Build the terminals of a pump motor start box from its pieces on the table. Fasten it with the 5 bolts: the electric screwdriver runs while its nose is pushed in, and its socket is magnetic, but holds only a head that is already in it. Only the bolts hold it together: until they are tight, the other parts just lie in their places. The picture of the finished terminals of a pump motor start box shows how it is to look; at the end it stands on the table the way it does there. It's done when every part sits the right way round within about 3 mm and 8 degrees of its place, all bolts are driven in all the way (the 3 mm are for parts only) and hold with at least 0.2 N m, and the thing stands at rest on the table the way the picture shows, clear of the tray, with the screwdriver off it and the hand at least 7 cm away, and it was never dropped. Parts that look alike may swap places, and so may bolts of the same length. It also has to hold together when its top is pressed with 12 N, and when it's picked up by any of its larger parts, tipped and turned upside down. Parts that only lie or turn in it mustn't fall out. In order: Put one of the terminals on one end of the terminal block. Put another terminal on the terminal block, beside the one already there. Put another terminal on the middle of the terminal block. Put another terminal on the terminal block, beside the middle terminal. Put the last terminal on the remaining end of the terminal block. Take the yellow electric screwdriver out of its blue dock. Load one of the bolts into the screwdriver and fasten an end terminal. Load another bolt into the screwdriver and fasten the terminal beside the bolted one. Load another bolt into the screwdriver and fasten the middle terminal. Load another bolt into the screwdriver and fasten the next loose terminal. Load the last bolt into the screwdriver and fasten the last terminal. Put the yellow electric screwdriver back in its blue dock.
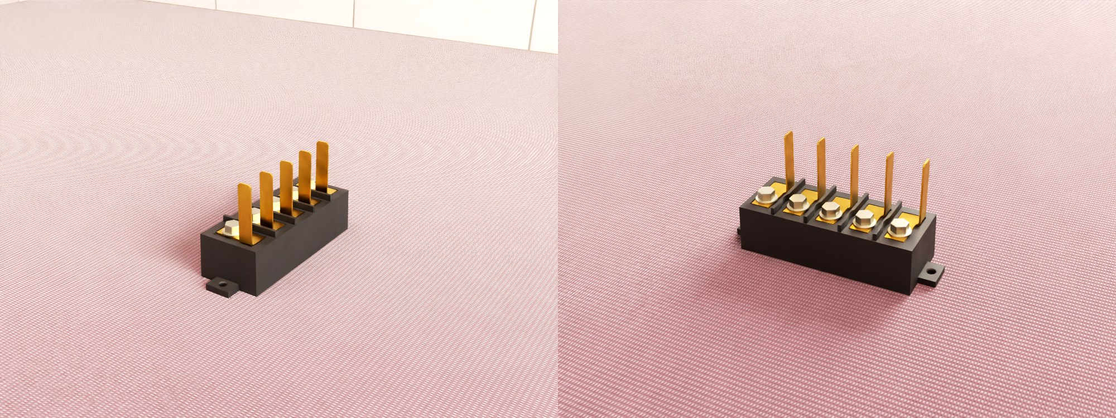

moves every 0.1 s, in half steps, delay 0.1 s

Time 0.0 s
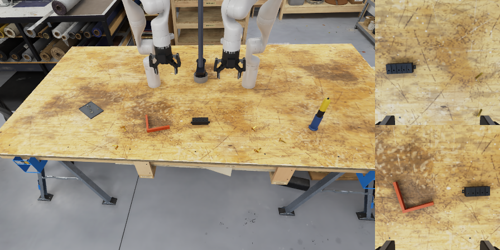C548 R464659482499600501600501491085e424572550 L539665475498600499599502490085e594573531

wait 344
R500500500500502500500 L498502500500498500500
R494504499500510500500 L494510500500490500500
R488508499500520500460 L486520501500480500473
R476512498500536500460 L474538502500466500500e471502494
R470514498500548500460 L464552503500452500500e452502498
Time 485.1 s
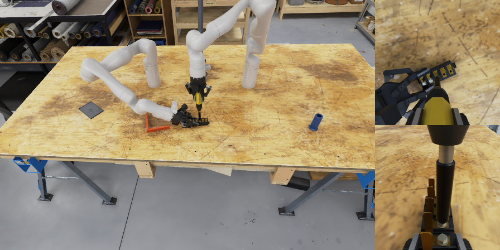C548 R497740477588547508509500400036e367657495 L502695475499600500593501465031e571591501

hold
hold
hold
hold
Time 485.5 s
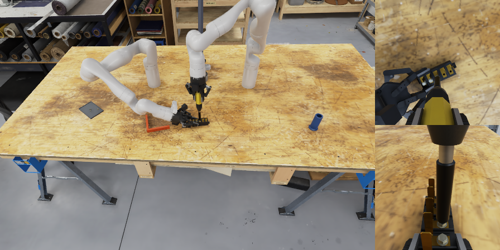C548 R497740477588547508509500400036e367657495 L502695475499600500593501465031e571591501

hold
hold
hold
hold
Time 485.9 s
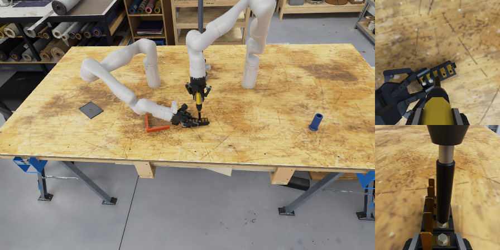C548 R497740477588547508509500400036e367657495 L502695475499600500593501465031e571591501

hold
hold
hold
hold
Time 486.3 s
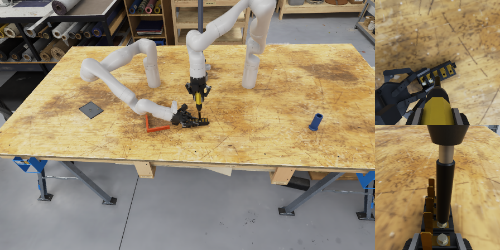C548 R497740477588547508509500400036e367657495 L502695475499600500593501465031e571591501

hold
hold
hold
hold
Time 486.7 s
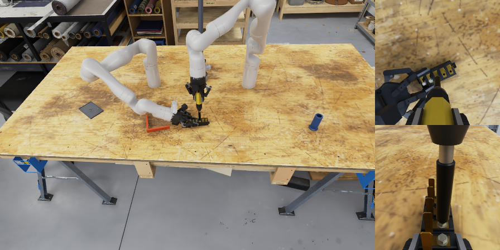C548 R497740477588547508509500400036e367657495 L502695475499600500593501465031e571591501

hold
hold
hold
hold
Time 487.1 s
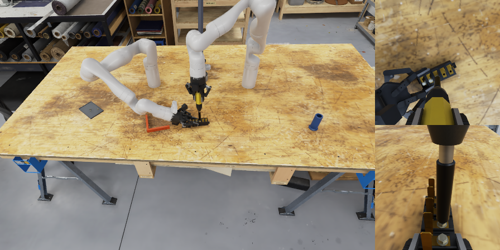C548 R497740477588547508509500400036e367657495 L502695475499600500593501465031e571591501

hold
hold
hold
hold
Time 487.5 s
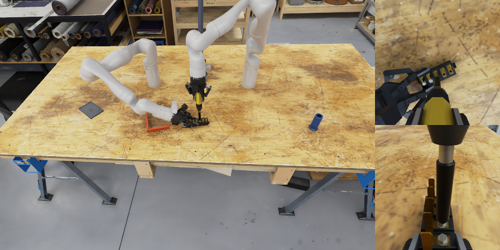C548 R497740477588547508509500400036e367656495 L502695475499600500593501465031e571591501

hold
hold
hold
hold
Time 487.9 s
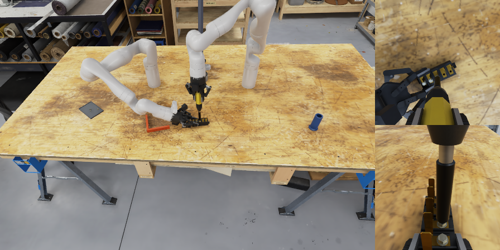C548 R497740477588548508509500400036e367656495 L502695475499600500593501465031e571591501

hold
hold
hold
hold
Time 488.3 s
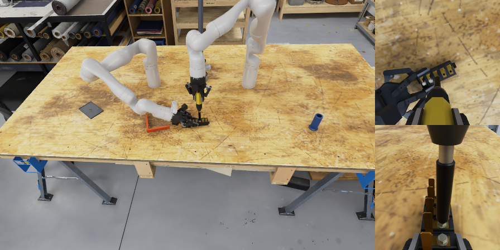C548 R497740477588547508509500400036e367657495 L502695475499600500593501465031e571591501

hold
hold
hold
hold
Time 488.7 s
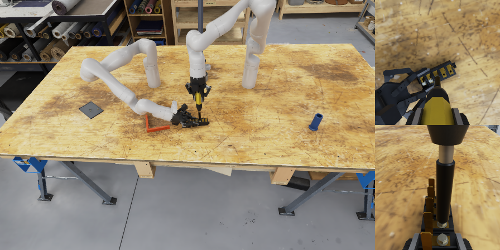C548 R497740477588547508509500400036e367657495 L502695475499600500593501465031e571591501

hold
L500492500
R500506502502500500505 L500484500
L500470500
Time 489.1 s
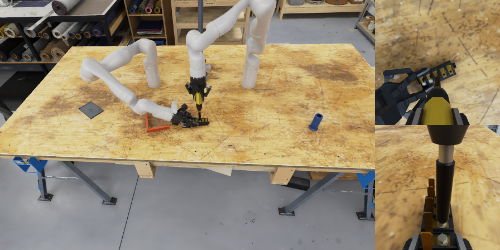C548 R497740477588548508509500400036e367657495 L502695475499600500593501464031e571591502

L500462500
L500464500
R500504502502500500518 L500474500
L500486500
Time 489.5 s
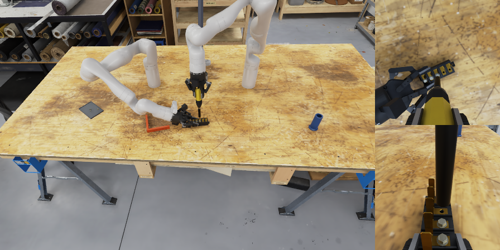C548 R497740477588548508509501400042e367657495 L502688475499600500594501465031e572590504

R502496500500500500500
L500498500
hold
hold
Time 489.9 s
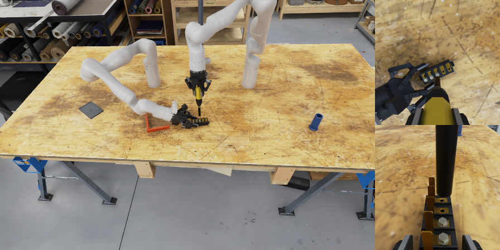C548 R497740477588548508509501400054e367657495 L502687475499600500593501465031e572589504

hold
R496496500
R490492499
R474484498
R462476497
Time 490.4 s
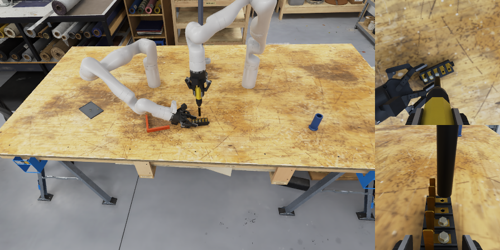C548 R495738477588548508509501400054e366655497 L502687475499600500593501465031e572589504

R447470494502502502500
R442466497508504503460
R432468502521512506460e481430540
R426472508535522511460
